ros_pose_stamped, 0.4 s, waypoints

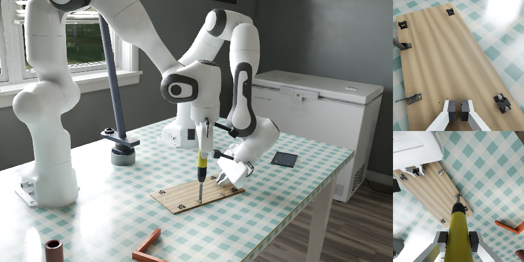R 450 -83 191, 1 1 -100, 64 -77 0, 29. L 431 70 23, -43 -52 -74, -77 64 -1, 7. Camera 1085 -1031 635, -55 78 -31, 81 59 5
right_pose: {position: {x: 0.4501, y: -0.0827, z: 0.1907}, orientation: {x: -0.940, y: -0.340, z: -0.007, w: 0.002}}
right_gripper: {position: 0.0294}
left_pose: {position: {x: 0.4312, y: 0.0703, z: 0.0234}, orientation: {x: 0.394, y: -0.846, z: 0.154, w: 0.324}}
left_gripper: {position: 0.0070}

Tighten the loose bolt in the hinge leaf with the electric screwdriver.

right_pose: {position: {x: 0.4487, y: -0.0832, z: 0.2009}, orientation: {x: -0.940, y: -0.340, z: -0.010, w: 0.004}}
right_gripper: {position: 0.0000}
left_pose: {position: {x: 0.4311, y: 0.0713, z: 0.0174}, orientation: {x: 0.394, y: -0.846, z: 0.155, w: 0.323}}
left_gripper: {position: 0.0087}
